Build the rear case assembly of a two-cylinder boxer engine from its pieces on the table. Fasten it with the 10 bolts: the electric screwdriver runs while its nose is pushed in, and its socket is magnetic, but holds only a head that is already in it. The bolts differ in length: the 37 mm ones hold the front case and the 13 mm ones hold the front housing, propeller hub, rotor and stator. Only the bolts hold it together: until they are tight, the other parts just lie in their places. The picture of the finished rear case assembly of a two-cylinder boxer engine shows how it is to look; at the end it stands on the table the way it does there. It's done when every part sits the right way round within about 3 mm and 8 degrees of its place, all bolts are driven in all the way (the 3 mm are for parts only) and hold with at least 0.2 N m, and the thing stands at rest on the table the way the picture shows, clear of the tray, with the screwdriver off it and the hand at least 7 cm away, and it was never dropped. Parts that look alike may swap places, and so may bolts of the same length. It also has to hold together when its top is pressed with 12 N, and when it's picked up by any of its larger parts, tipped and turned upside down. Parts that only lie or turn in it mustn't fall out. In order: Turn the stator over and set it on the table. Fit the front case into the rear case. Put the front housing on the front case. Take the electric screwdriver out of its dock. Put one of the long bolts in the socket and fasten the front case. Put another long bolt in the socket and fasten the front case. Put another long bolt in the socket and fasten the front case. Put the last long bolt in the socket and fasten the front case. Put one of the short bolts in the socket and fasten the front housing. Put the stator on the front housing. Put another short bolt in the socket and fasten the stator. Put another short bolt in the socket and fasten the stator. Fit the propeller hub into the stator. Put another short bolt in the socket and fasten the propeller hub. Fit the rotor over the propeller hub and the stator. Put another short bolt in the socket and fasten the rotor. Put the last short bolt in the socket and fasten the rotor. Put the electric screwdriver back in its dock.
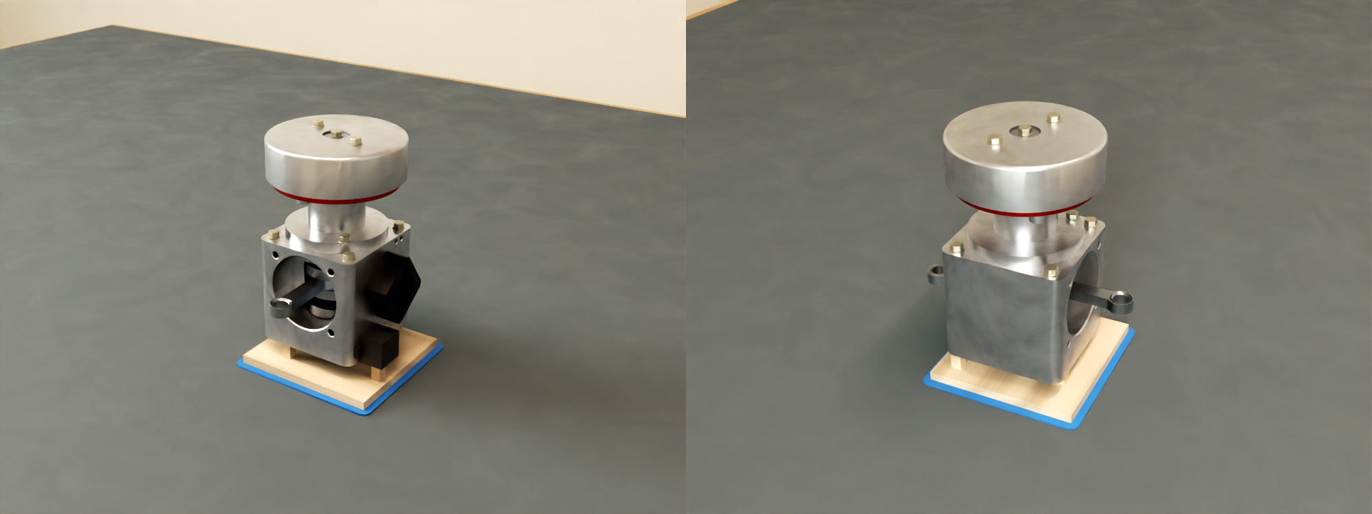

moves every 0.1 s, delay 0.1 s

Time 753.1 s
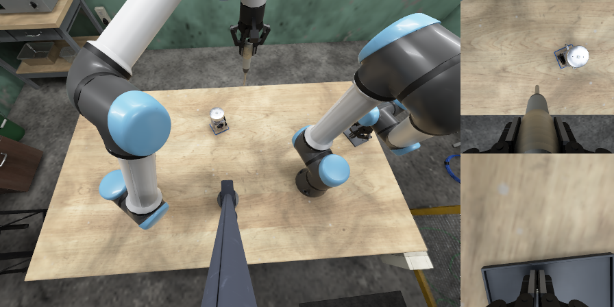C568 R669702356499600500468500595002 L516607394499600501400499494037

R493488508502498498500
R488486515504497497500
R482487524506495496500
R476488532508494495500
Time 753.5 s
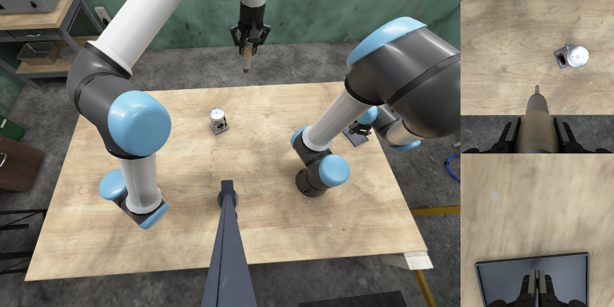C568 R665697361503600504465497594002 L516607394499600501400499494037

R473490535508494494500
R472491535509494493500
R471491537510493493500
R470491537510492494500
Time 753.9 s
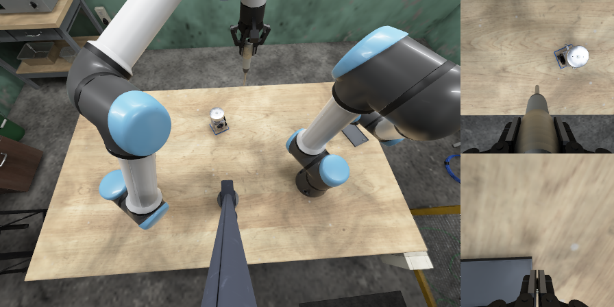C568 R653693376512598516456491589002 L516607394499600501400499494037

R469491535510493493500
R468492532510493493500
R464492527510493494500
R461493522509493494500
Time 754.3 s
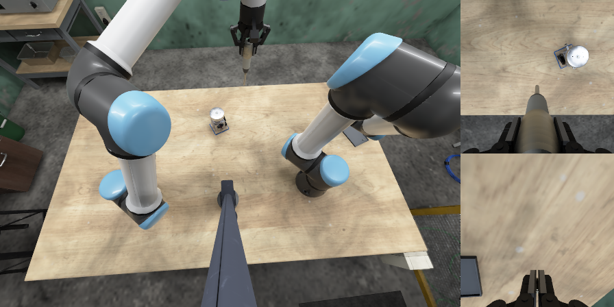C568 R639689391520593531445484582002 L516607394499600501400499494037

R459493519510493493500
R457493518510493493500
R456493517509492494500
R457494516509492494500
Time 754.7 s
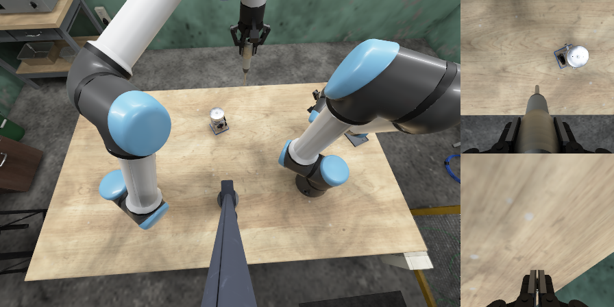C568 R620685400525585546435480573002 L516607394499600501400499494037

R457494516509493493500
R456493517509493493500
R455492517510493493500
R455492516510492493500
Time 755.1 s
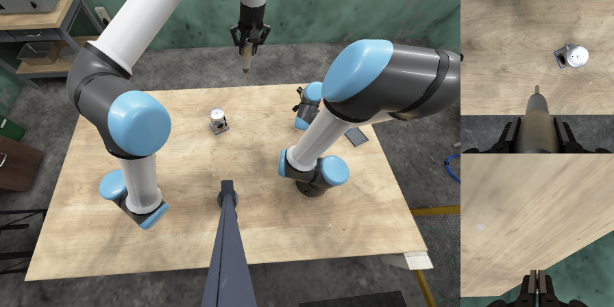C568 R601682407528576559425479563002 L516607394499600501400499494037

R456492512509492493500
R456493506509493494500
R454492501509493494500
R453491498509493493500
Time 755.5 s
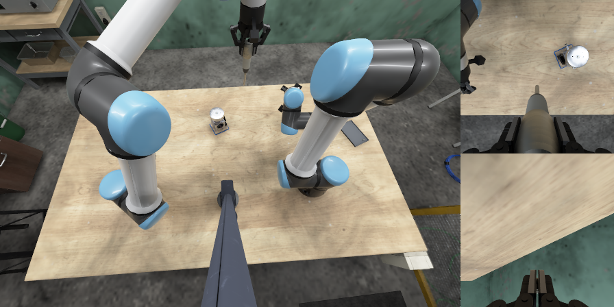C568 R581679411528564571417479551002 L516607394499600501400499494037

R454491498509493493500
R454492498509493493500
R454491498509493493500
R454491496510493493500
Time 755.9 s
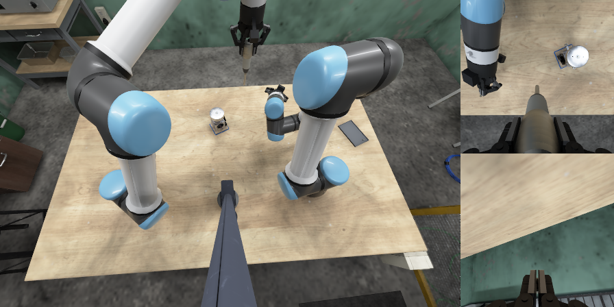C568 R561674410527551582410483540002 L516607394499600501400499494037

R453491494510493492500
R455490492509493492500
R458489487509493493500
R460488482509493493500
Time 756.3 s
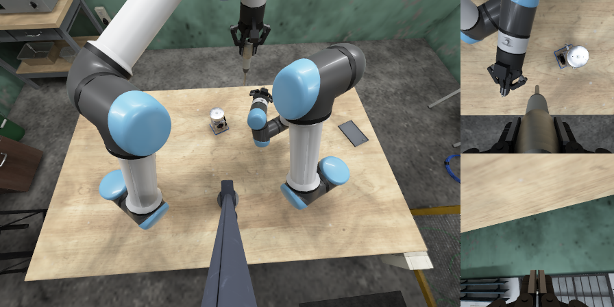C568 R541670406522536591405489528002 L516607394499600501400499494037

R461487479509493493500
R462487477509493493500
R466487478509493494500
R472490482507495495500
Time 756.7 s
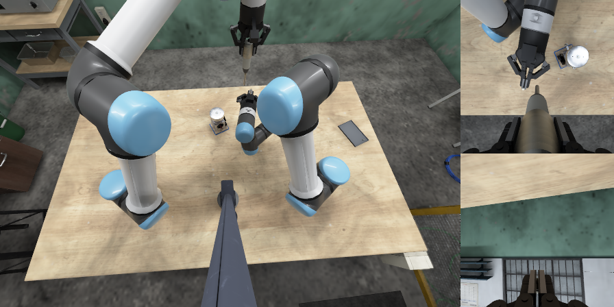C568 R524664397515522596401496516002 L516607394499600501400499494037

R480493488505497496500
R488496493503498497500
hold
hold
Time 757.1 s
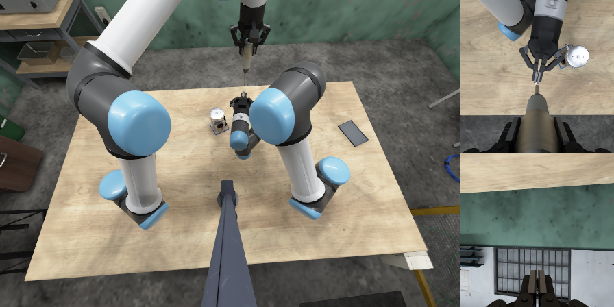C568 R516661392511515598401500512002 L516607394499600501400499494037

hold
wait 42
L500501500
L501506500
L501510500
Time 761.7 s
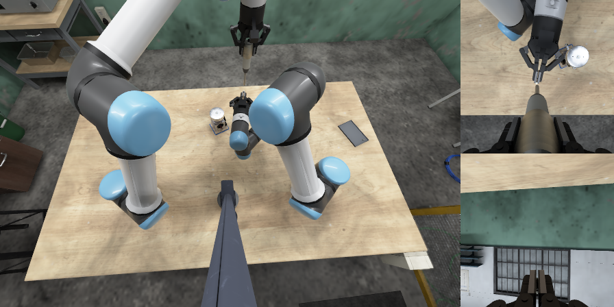C568 R516661392511515598401500511002 L516607394499600501400500494037

L501513500
L500513500
L500510500
L500506500
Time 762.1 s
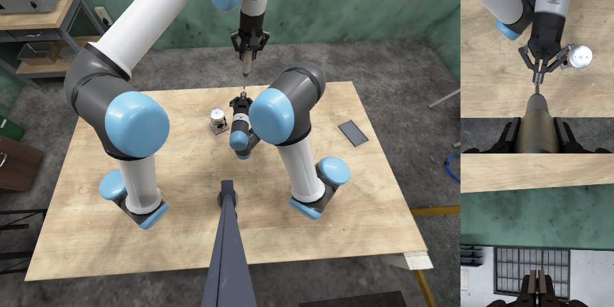C568 R516661392511515598401500511002 L516613394499600501400499494037

L500504500
L500502500
L500501500
hold
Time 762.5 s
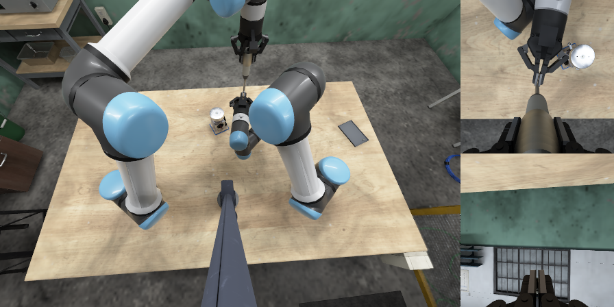C568 R516661392511515598401500511002 L517616394499600501400500494037

hold
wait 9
L500500500
L500501500
L500502500
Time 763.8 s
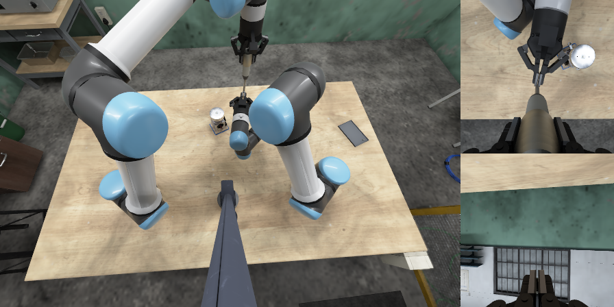C568 R516661392511515598401500511002 L517616394499600501400499494037

R499499500 L500502500
L500503499
L500504499
L500504499
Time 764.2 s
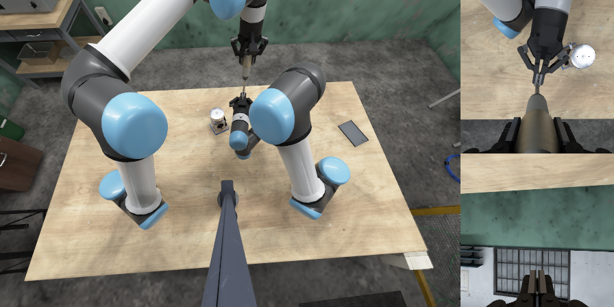C568 R516661392511515598401500512002 L516617394499600502400499494037

L500504500
hold
hold
L501502500
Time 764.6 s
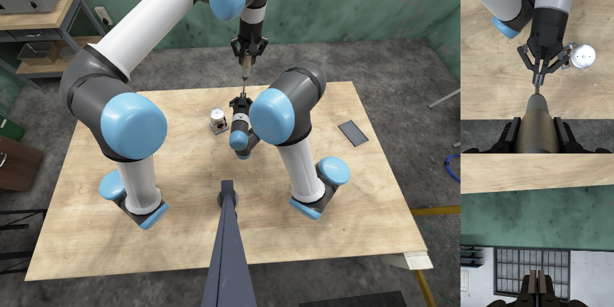C568 R516661392511515598401500512002 L516617394499600502400499494037

L501499500
L500498500
hold
hold
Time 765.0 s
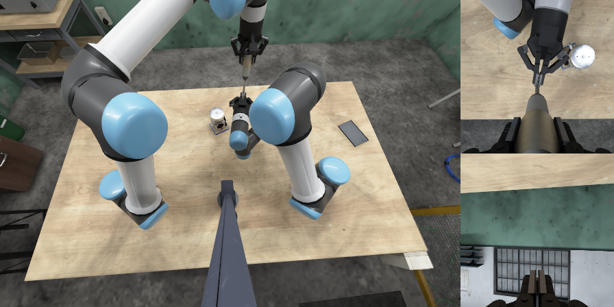C568 R516661392511515598401500511002 L516616394499600502400499494037

R500500500501500500500
hold
hold
hold
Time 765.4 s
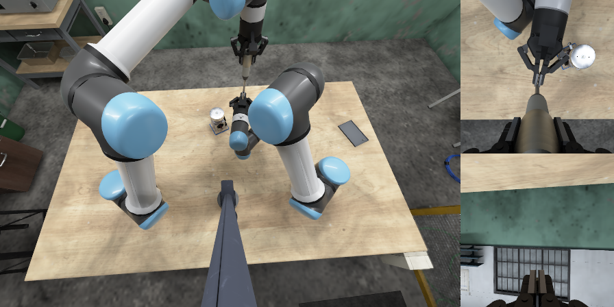C568 R516661392511514598401500511002 L516617394499600501400499494037

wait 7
L500501499
L501502499
L501503499
L500505500
hold
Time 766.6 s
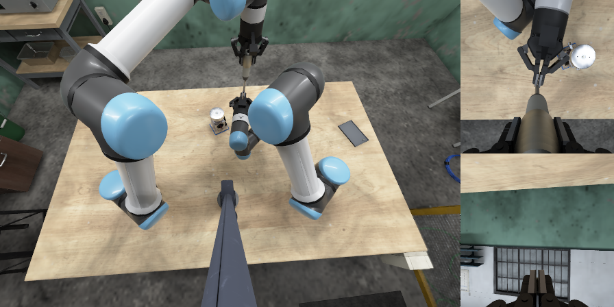C568 R516661392511515598401500512002 L517617394499600502400499494037

L500504500
hold
hold
R500498500 L500500499
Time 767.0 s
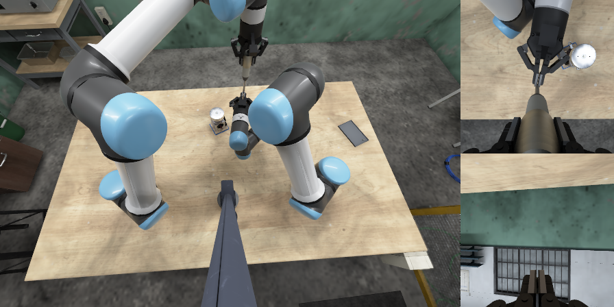C568 R516661392512515598401500512002 L517618394499600502400499494037

L500497500
L500498500
hold
L500499499
hold
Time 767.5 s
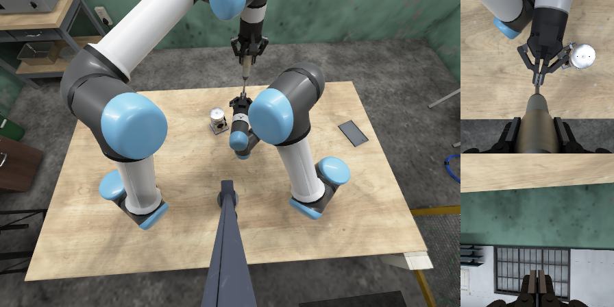C568 R516661392511514598401500512002 L516617394499600502400499494037

hold
hold
hold
hold
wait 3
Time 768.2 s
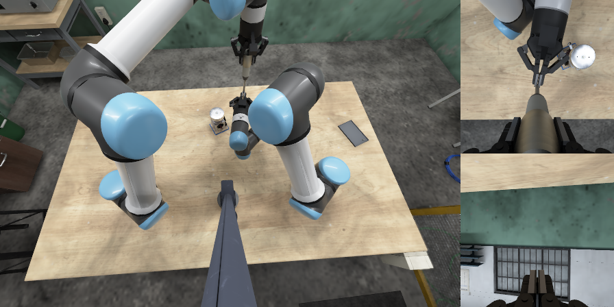C568 R516661392511514598401500512002 L516617394499600502400499494037

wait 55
L500499500
L500498500
L500495500
L500490501
L500486501
L499485501
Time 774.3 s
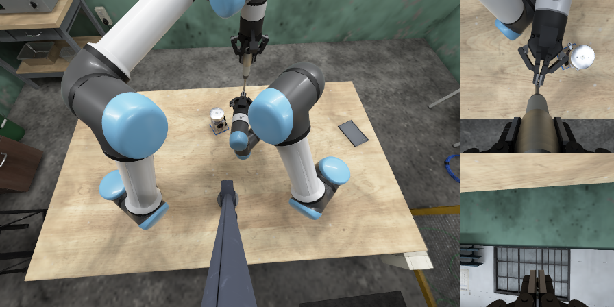C568 R516661392511514598401500511002 L517615394500600501400500494037

L499486501
L500489501
L500494501
hold
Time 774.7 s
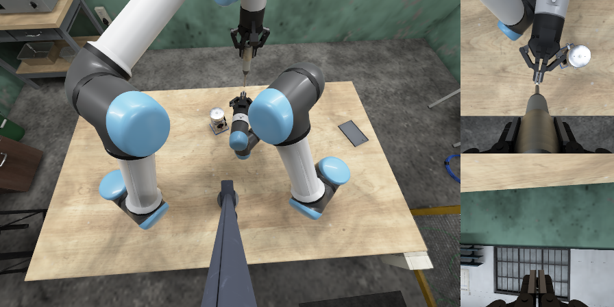C568 R516661392511514598401500511002 L516609395500600501400500494037

L500499500
hold
hold
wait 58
R500501500502500500500
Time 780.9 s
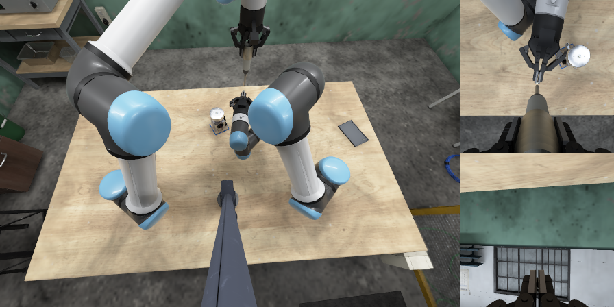C568 R516661392511514598401500511002 L516609395499600501400499494037

R500501501504500499500
R500500501507500499500
R500501501509500499500
R501501501509500499500
